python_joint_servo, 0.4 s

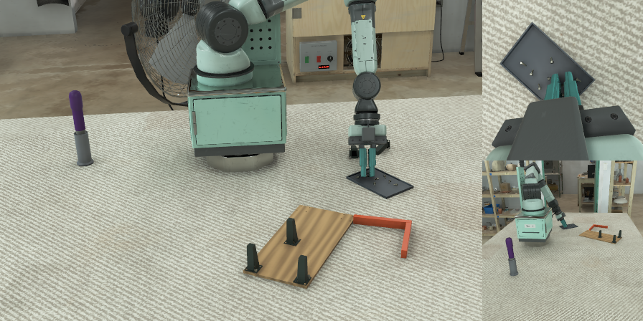R joints -107 65 -31 120 9 2 88, 175 331 20, 47 -4 -88, -9 -100 0, 11. Camera 1819 -7 840, -91 0 -42, 3 100 -4
arm.servo_j([-1.865, 1.140, -0.544, 2.092, 0.158, 0.037, 1.528])
arm.gripper.move(0.011)

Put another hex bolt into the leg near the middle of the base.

arm.servo_j([-1.865, 1.127, -0.549, 2.098, 0.154, 0.042, 1.524])
arm.gripper.move(0.008)
